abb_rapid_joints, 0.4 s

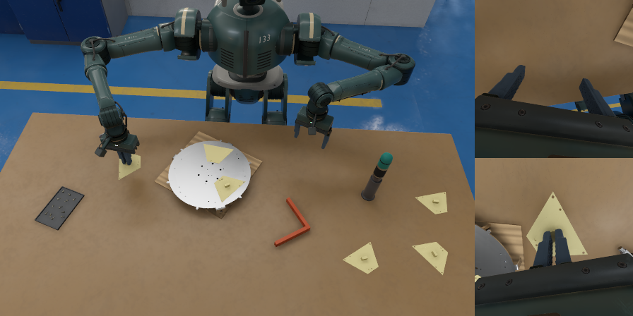R joints 89 71 -94 99 -91 82 37, 452 -391 99, 5 2 -100, -16 -99 -2, 7. L joints 92 65 -90 130 -88 91 39, 345 241 142, 1 0 -100, -43 -90 0, 91. Torso joints 322. Base. Camera 1229 51 1173, -60 -4 -80, -7 100 0
T_ROB_R: MoveAbsJ [89.1,71.3,-94.4,98.9,-91.3,82.3,36.7], vmax, fine, tool0;
T_ROB_R: g_MoveTo 6.8;
T_ROB_L: MoveAbsJ [92.4,65.5,-89.8,130.0,-88.0,91.1,39.3], vmax, fine, tool0;
T_ROB_L: g_MoveTo 91.5;
Set_torso [322.0];
Set_base [0.0,0.0,0.0];

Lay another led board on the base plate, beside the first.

T_ROB_R: MoveAbsJ [88.0,60.5,-94.0,99.9,-90.1,78.0,23.1], vmax, fine, tool0;
T_ROB_R: g_MoveTo 0.0;
T_ROB_L: MoveAbsJ [90.5,65.6,-88.5,130.2,-88.9,91.2,39.4], vmax, fine, tool0;
Set_torso [325.2];
